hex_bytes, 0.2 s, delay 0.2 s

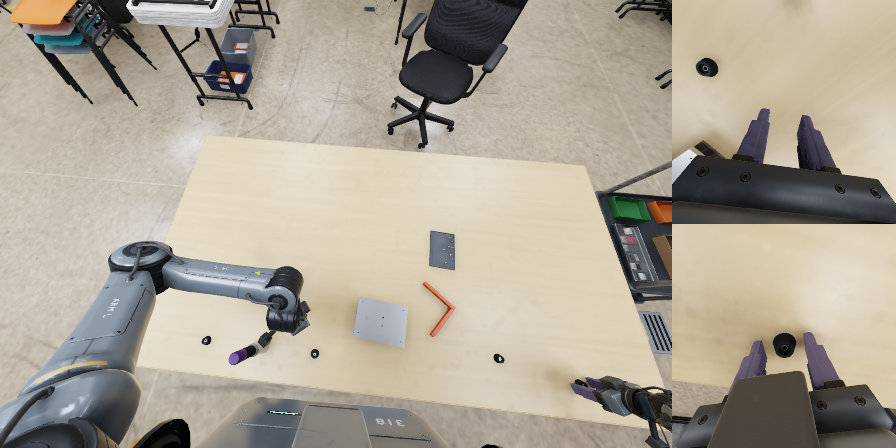R 791 850 -223, 0 100 0, 96 0 28, 48. L -118 771 -10, 1 100 -1, -54 1 84, 36. Base. Camera 868, 0 93 36, 100 0 0

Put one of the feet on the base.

809806809809802800E8D8008008008008008009DE800800800
